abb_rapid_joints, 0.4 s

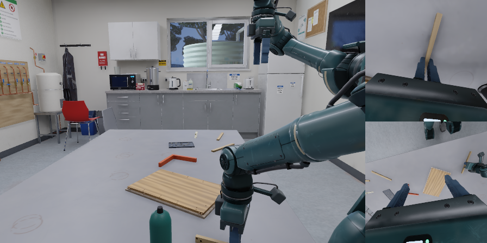R joints 128 54 -87 110 -56 113 -117, 344 -233 451, 0 0 -100, 0 100 0, 91. L joints 83 24 -114 87 -96 63 -134, 465 106 20, 0 0 -100, 33 94 0, 8. Torso joints 396. Base. Camera 552 589 404, 6 -98 -19, -100 -6 -1
T_ROB_R: MoveAbsJ [128.3,54.2,-87.5,109.7,-55.6,112.5,-116.9], vmax, fine, tool0;
T_ROB_R: g_MoveTo 91.2;
T_ROB_L: MoveAbsJ [83.0,24.0,-114.3,86.9,-95.7,62.7,-133.8], vmax, fine, tool0;
T_ROB_L: g_MoveTo 8.0;
Set_torso [396.3];
Set_base [0.0,0.0,0.0];

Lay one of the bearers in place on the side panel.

T_ROB_R: MoveAbsJ [123.3,50.4,-92.4,116.2,-60.4,101.3,-111.7], vmax, fine, tool0;
T_ROB_R: g_MoveTo 37.7;
T_ROB_L: MoveAbsJ [88.0,26.6,-111.5,92.1,-92.2,66.9,-131.5], vmax, fine, tool0;
T_ROB_L: g_MoveTo 0.3;
Set_torso [398.6];
